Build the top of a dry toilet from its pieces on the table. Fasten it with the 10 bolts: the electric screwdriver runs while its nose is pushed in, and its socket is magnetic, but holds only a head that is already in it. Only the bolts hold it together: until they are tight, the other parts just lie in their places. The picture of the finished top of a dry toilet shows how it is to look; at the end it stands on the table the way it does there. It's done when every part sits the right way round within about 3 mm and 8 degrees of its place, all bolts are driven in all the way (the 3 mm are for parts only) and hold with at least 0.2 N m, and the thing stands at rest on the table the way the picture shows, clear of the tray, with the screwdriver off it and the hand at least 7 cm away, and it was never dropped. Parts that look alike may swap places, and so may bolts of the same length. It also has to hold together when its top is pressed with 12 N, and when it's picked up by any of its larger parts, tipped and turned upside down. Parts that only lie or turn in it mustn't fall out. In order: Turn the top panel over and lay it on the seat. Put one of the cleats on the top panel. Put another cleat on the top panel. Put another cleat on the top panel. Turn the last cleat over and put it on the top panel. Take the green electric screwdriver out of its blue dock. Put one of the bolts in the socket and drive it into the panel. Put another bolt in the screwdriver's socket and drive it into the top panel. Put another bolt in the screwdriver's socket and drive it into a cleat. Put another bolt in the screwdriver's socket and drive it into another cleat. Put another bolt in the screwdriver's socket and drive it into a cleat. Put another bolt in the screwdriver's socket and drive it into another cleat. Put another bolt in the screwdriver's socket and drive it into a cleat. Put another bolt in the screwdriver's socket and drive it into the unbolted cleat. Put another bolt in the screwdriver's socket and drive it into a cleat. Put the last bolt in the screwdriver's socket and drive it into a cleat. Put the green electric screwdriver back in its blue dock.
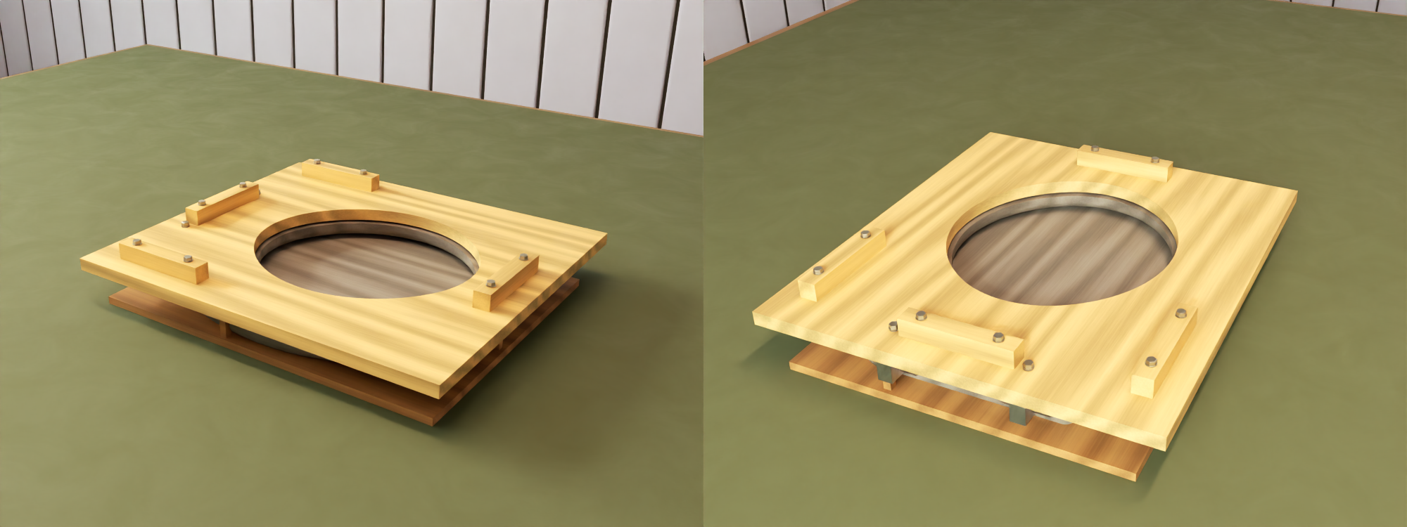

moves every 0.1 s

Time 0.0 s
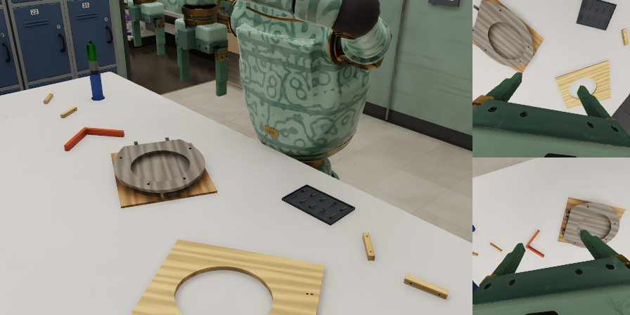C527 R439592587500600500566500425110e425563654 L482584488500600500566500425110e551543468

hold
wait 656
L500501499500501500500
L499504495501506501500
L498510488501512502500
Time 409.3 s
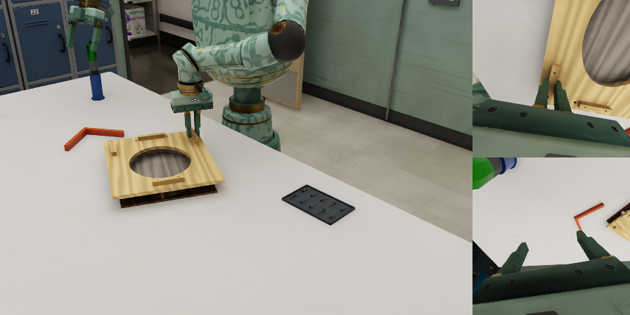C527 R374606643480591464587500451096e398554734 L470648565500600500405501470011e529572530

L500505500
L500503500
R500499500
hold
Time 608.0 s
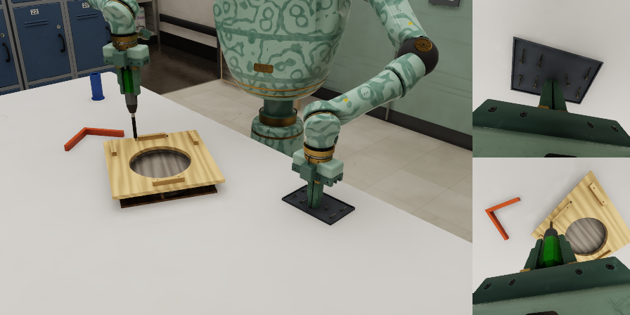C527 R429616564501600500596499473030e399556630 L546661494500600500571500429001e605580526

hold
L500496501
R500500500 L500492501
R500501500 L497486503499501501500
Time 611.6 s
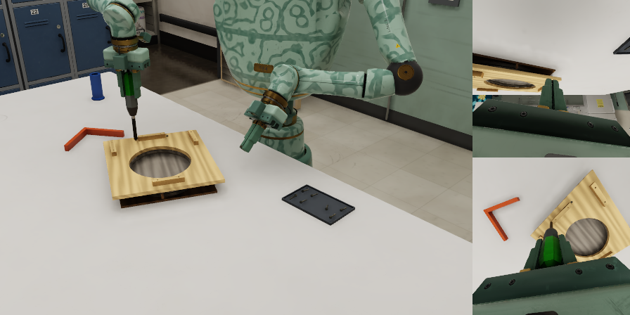C527 R429618564500600500596500473030e399557630 L505642530447570452553484417001e605598543

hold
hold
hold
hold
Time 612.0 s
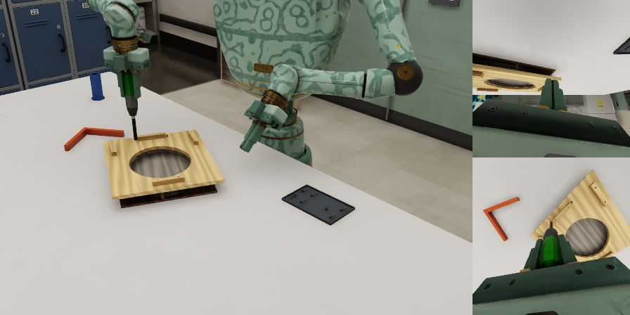C527 R429618564500600500596500473030e399557630 L505642530447570452553484417001e605598543

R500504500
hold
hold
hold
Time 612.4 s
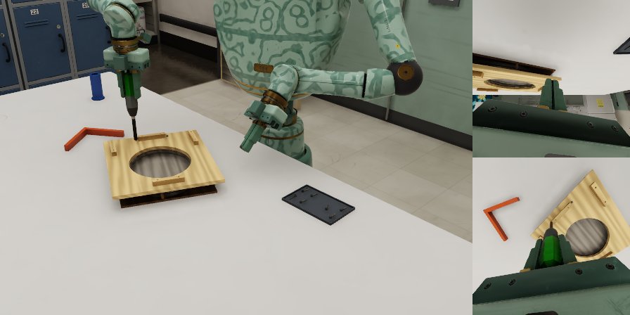C527 R429618564500600500596500473030e399557630 L505642530447570452553484417001e605598543

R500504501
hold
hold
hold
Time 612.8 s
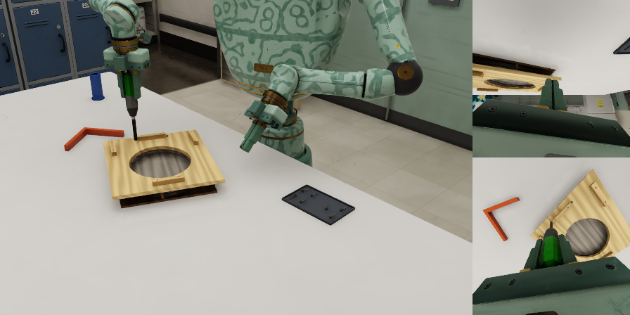C527 R429618564500600500596500473030e399557630 L505642530447570452553484417001e605598543

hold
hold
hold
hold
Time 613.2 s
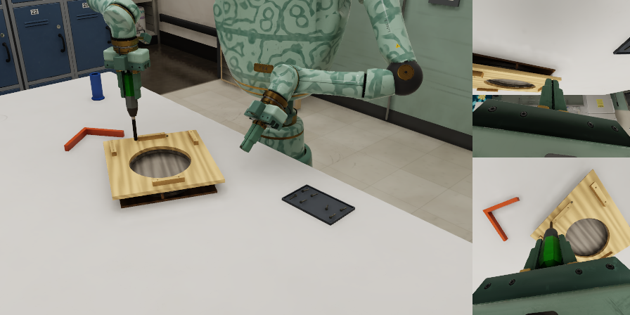C527 R429618564500600500596500473030e399557630 L505642530447570452553484417001e605598543

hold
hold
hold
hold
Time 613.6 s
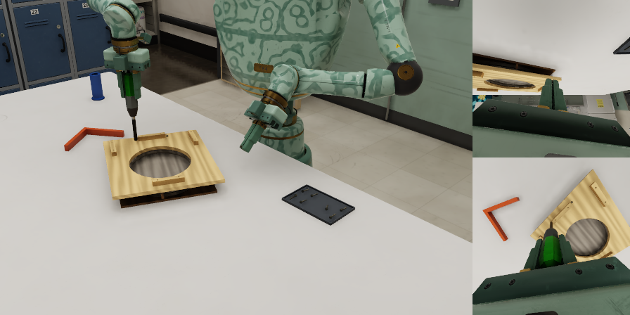C527 R429618564500600500596500473030e399557630 L505642530447570452553484417001e605598543

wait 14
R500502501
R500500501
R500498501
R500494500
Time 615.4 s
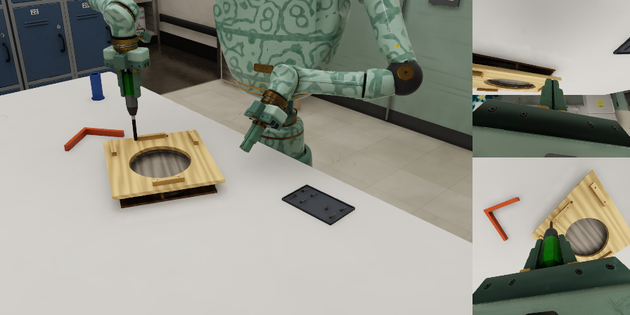C527 R429617564500600500596500473030e399557630 L505642530447570452553484417001e605598543

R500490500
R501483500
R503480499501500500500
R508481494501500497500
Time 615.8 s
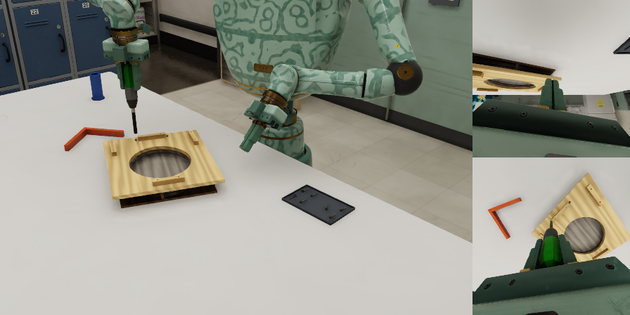C527 R429611563501600501596499473030e398554629 L505642530447570452553484417001e605598543

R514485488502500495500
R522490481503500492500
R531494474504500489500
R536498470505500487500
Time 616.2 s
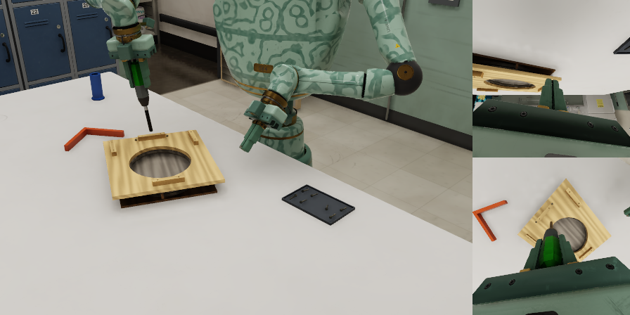C527 R439608554514599506595488473030e400554619 L505642530447570452553484417001e605598543

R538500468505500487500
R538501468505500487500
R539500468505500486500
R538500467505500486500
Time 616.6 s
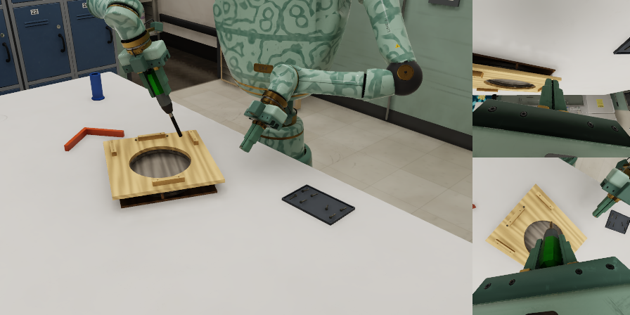C527 R455608541533593514592472471030e408558602 L505642530447570452553484417001e605598543

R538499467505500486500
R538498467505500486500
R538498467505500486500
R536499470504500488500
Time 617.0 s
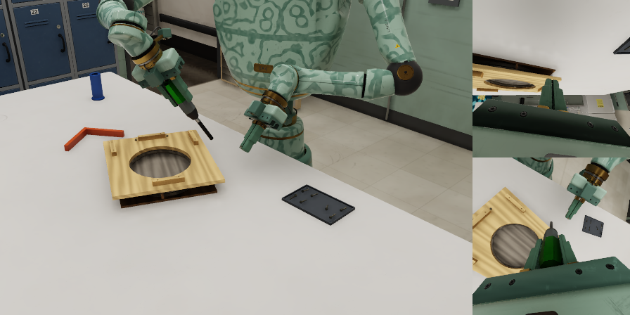C527 R470608526551583521584456469030e420561587 L505642530447570452553484417001e605598543

R533501475504501490500
R526504483503501492500
R520507490501500494500
R513507496500500497500
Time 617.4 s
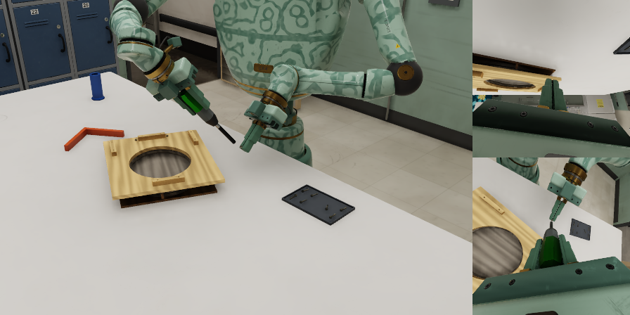C527 R480610520559577524579449467030e431563578 L505642530447570452553484417001e605598543

R507506500
R503503502
hold
hold
R500499500
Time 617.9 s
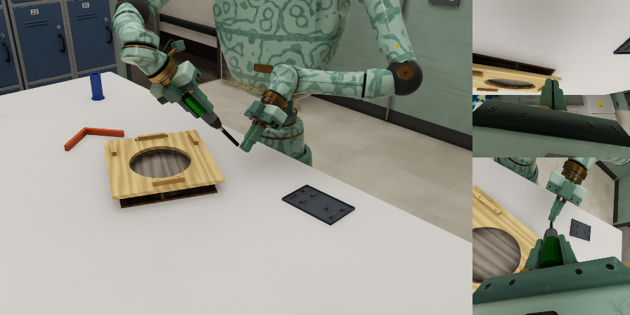C527 R482612520559577524579449467030e432564578 L505642530447570452553484417001e605598543

hold
hold
hold
hold
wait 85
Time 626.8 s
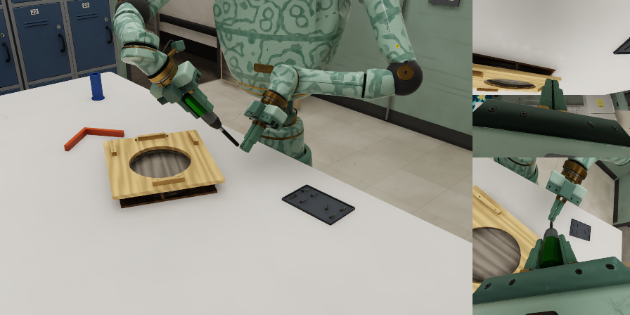C527 R482612520559577524579449467030e432564578 L505642530447570452553484417001e605598543

R501499502
R502500505
R503501505 L500499501
R503501504
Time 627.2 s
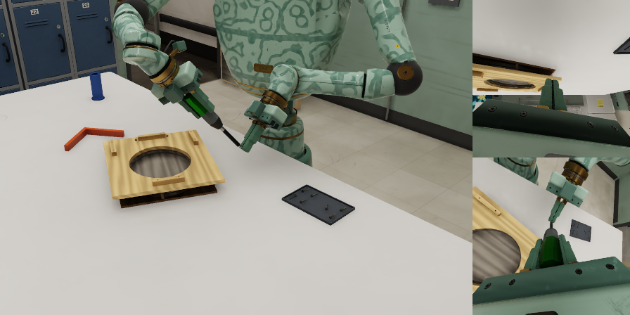C527 R482612521559577523579449467030e431565578 L505642530447570452553484417001e605598543

R503501502
R503502501
R503501501
R502500501
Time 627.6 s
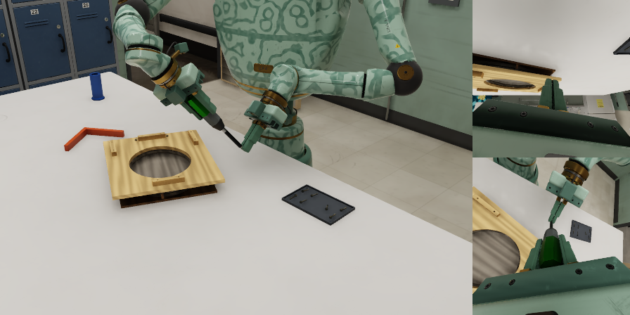C527 R483613521559577524579449467030e432566579 L505642530447570452553484417001e605598543

R501500501
hold
hold
L500498500
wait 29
R501499502
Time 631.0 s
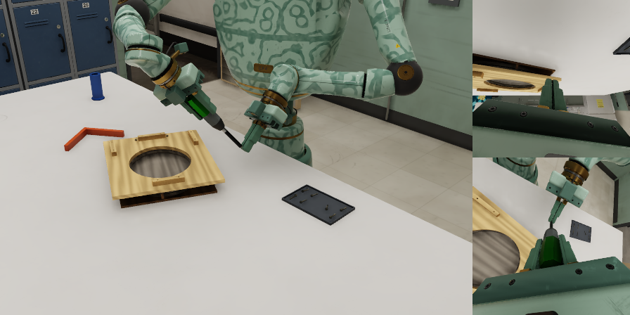C527 R483613521560577524579449467030e432566579 L505642530447570452553484417001e605598543

hold
R500500502
R499501500
R500501499
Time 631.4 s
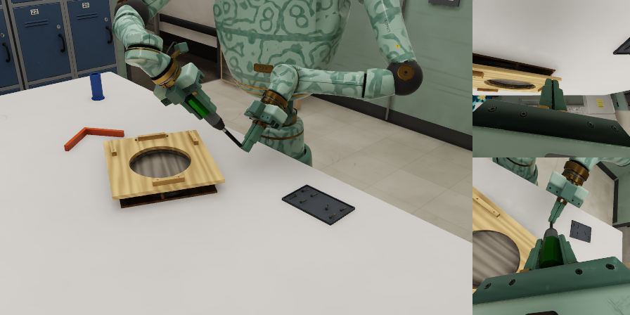C527 R483613522560577523579448467030e431566579 L505642530447570452553484417001e605598543

R501500499
R502499500
R502499501
R501499502
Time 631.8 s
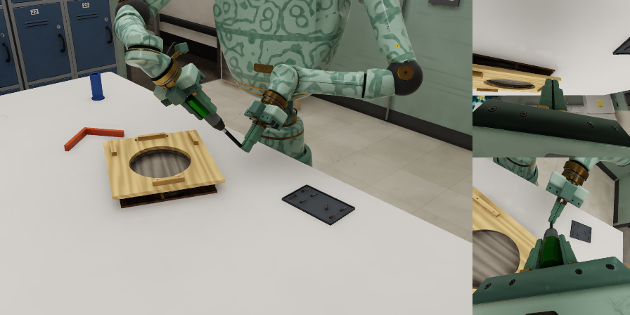C527 R484613521559577524579449467030e432566578 L505642530447570452553484417001e605598543

hold
R500500501
hold
hold
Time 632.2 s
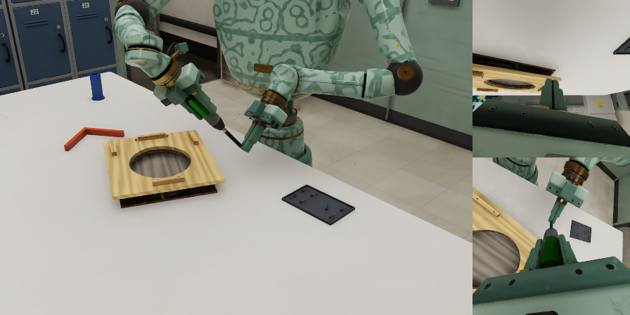C527 R483613522560577524579449467030e432566579 L505642530447570452553484417001e605598543

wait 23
R501500501
R502502501
R504503502
R505505502
R505505503
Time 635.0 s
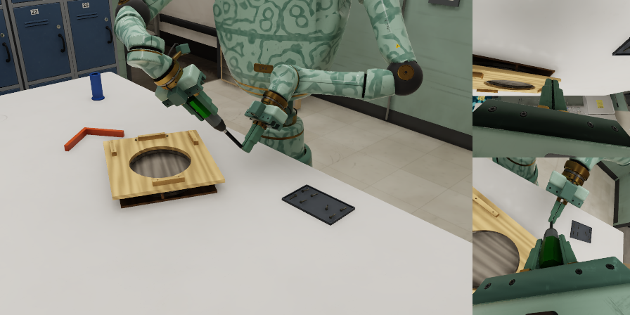C527 R484614522559577524579449467030e432566579 L505643530447571452553484417001e605598543

hold
hold
hold
R501500501
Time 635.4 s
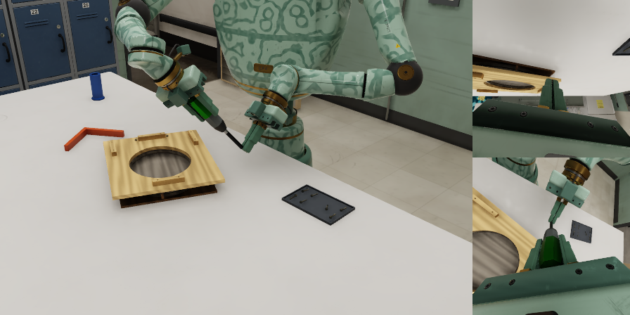C527 R485615522559577523579449467030e432567579 L505643531448571453553484417001e605598543

R500498500
R499498500
R499498501
hold
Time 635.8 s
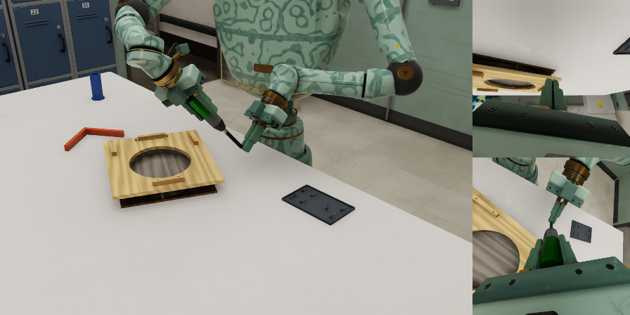C527 R484614522560577523579449467030e432566579 L505642530447570452553484417001e605598543

R500499501
R500499500
hold
hold
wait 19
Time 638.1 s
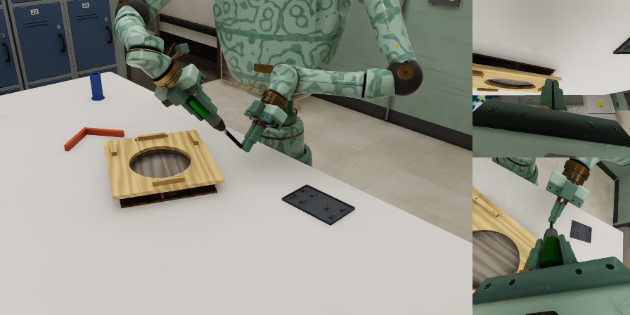C527 R484614522560577524579449467030e432566579 L505642530447570452553484417001e605598543

hold
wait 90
L500500500500500500515
L500500500500500500508
hold
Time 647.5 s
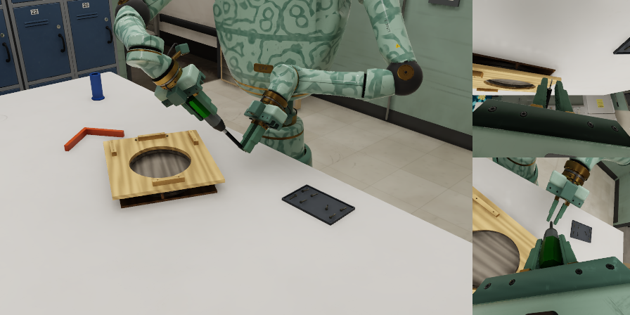C527 R484614522559577524579449467030e432566579 L505642530447570452553484417009e605598543

hold
L501499502
R499497500 L502497503
R497495500 L505495504
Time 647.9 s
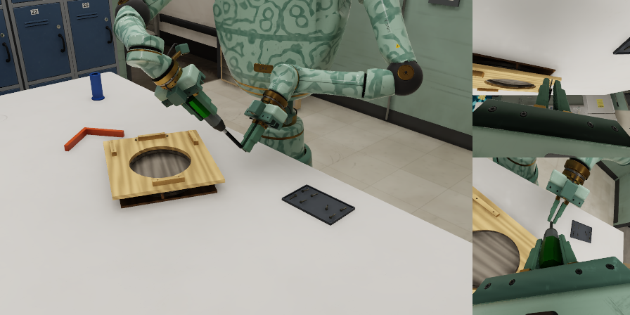C527 R484614522559577524579449467030e432566579 L505642531447570452553484417009e605598543

R493493502500500501500 L508492504
R489491506499500503500 L512492503502500498500
R481489513498500505500 L517495499505499496500
R474489520497500508500 L521500492508499493500
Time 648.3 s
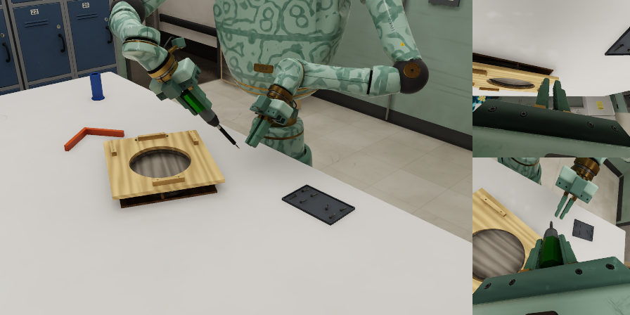C527 R479611524556580522581452468030e427564581 L510639531449573454553485417009e609596543

R468489527496500511500 L524505485510498491500
R465488532495500513500 L526509480512497490500e510481484
R463488535495500514500 L527511478513497489500
R463489535495499514500 L528511478513497488500
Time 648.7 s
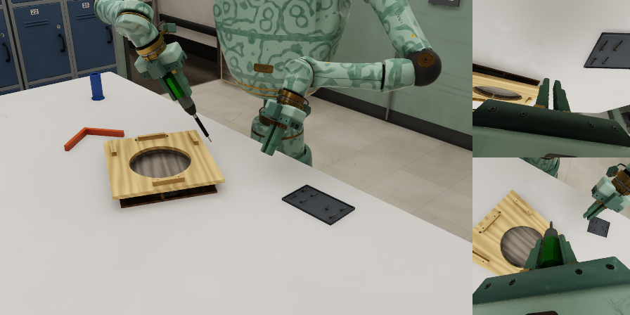C527 R465607537540590516589465470030e413558594 L520642524462586466555491417009e613589537

R463491534495499514500 L528510479513497488500
R462492534495500514500 L529509478513497488500
R461493534495500514500 L529509478513497488500
R461494533495500514500 L530508479512497488500
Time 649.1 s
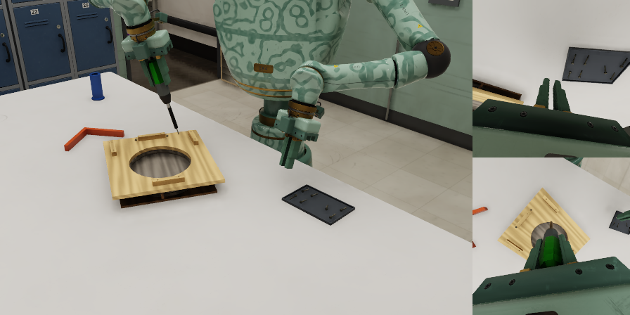C527 R452604549523597509594480472030e403552610 L530646516476595479557496418009e615582532

R462496532495500514500 L529508480512497488500
R466499529496500512500 L527508481511497489500
R473504523497500510500 L523510484510498490500
R481508516498500507500 L518513488507498492500
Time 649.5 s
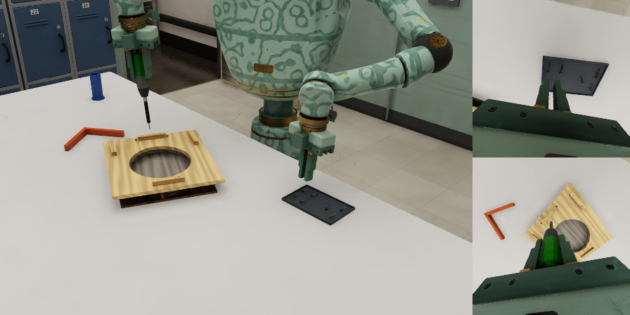C527 R438603561505600502596495473030e398549624 L542650507492600494560500420009e613578528

R490510509499500504500 L512515492505499494500
R496510504 L507514496
R499507502 L503511498
L501508500
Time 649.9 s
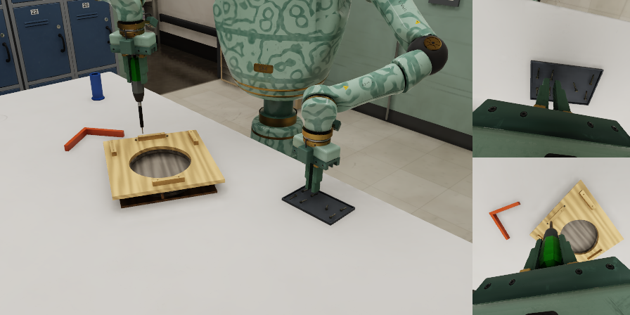C527 R434608565500600501596500473030e398550627 L546655504500600500561501421009e611580528

hold
L501501500500499500500
R500499500
L500499500
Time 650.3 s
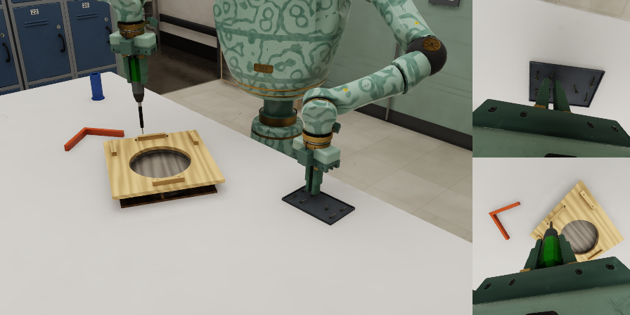C527 R434608565500600501596500473030e398550628 L546657504500600500561501421009e611580528

hold
hold
hold
hold
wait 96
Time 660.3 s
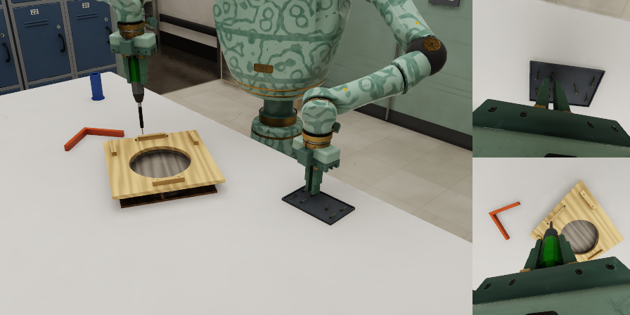C527 R434608565500600501596500473030e398550628 L546657504500600500561501421009e611580528

hold
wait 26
L501500501
R500499500 L503500502
R500500500 L504501504
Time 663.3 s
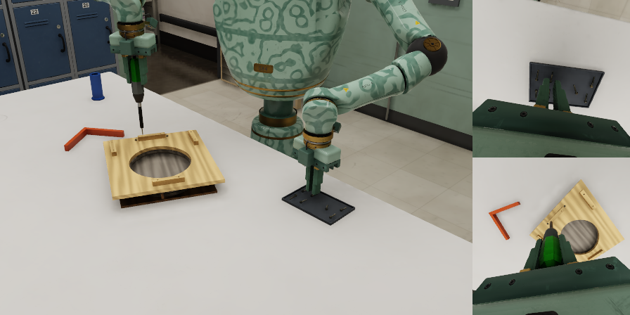C527 R433609565500600501596500473030e398550628 L547657504500600500561501421009e611580529

L504501504
R500500500 L504501504
R500500500 L505501504499499499500
R500500500 L505502504
